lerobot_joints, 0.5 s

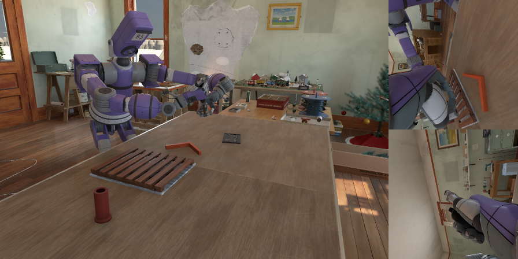R joints 107 6 -86 64 64 37 132, 611 200 1101, -25 70 67, 93 37 -4, 0, tips 69 94 79, 21 35 77, 5 31 66, -11 31 66. L joints 103 58 -64 78 130 -75 -143, 590 223 912, 62 -50 -61, 69 71 12, 0, tips 17 -41 107, 19 -52 109, 7 -45 62, -10 -43 55. Torso joints 322. Base. Camera 1610 -568 1237, -78 56 -29, 57 82 2
{"right_j1.pos": 107.0, "right_j2.pos": 5.8, "right_j3.pos": -86.4, "right_j4.pos": 63.9, "right_j5.pos": 64.4, "right_j6.pos": 36.8, "right_j7.pos": 131.8, "right_grip.pos": 0, "right_thumb_x.pos": 68.6, "right_thumb_y.pos": 93.8, "right_thumb_z.pos": 79.2, "right_index_x.pos": 20.9, "right_index_y.pos": 34.6, "right_index_z.pos": 77.4, "right_middle_x.pos": 5.0, "right_middle_y.pos": 30.6, "right_middle_z.pos": 66.2, "right_ring_x.pos": -11.1, "right_ring_y.pos": 31.1, "right_ring_z.pos": 65.8, "left_j1.pos": 102.6, "left_j2.pos": 57.8, "left_j3.pos": -63.8, "left_j4.pos": 77.8, "left_j5.pos": 130.2, "left_j6.pos": -75.3, "left_j7.pos": -143.4, "left_grip.pos": 0, "left_thumb_x.pos": 16.7, "left_thumb_y.pos": -40.7, "left_thumb_z.pos": 106.6, "left_index_x.pos": 19.3, "left_index_y.pos": -52.2, "left_index_z.pos": 108.6, "left_middle_x.pos": 6.9, "left_middle_y.pos": -45.5, "left_middle_z.pos": 62.3, "left_ring_x.pos": -10.3, "left_ring_y.pos": -42.9, "left_ring_z.pos": 55.4, "t1.pos": 321.9, "forward.pos": 0.0, "left.pos": 0.0, "turn_left.pos": 0.0}

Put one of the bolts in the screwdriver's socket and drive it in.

{"right_j1.pos": 106.9, "right_j2.pos": 5.7, "right_j3.pos": -86.2, "right_j4.pos": 64.0, "right_j5.pos": 64.6, "right_j6.pos": 36.7, "right_j7.pos": 131.7, "right_grip.pos": 0, "right_thumb_x.pos": 63.7, "right_thumb_y.pos": 96.0, "right_thumb_z.pos": 79.3, "right_index_x.pos": 21.1, "right_index_y.pos": 34.3, "right_index_z.pos": 73.2, "right_middle_x.pos": 5.0, "right_middle_y.pos": 31.8, "right_middle_z.pos": 62.4, "right_ring_x.pos": -11.1, "right_ring_y.pos": 31.3, "right_ring_z.pos": 63.8, "left_j1.pos": 102.7, "left_j2.pos": 57.4, "left_j3.pos": -63.6, "left_j4.pos": 76.7, "left_j5.pos": 130.6, "left_j6.pos": -76.5, "left_j7.pos": -144.2, "left_grip.pos": 0, "left_thumb_x.pos": 18.3, "left_thumb_y.pos": -56.4, "left_thumb_z.pos": 95.4, "left_index_x.pos": 22.6, "left_index_y.pos": -37.3, "left_index_z.pos": 97.7, "left_middle_x.pos": 6.9, "left_middle_y.pos": -45.5, "left_middle_z.pos": 62.3, "left_ring_x.pos": -10.3, "left_ring_y.pos": -42.4, "left_ring_z.pos": 56.1, "t1.pos": 322.0, "forward.pos": 0.0, "left.pos": -0.1, "turn_left.pos": 0.0}
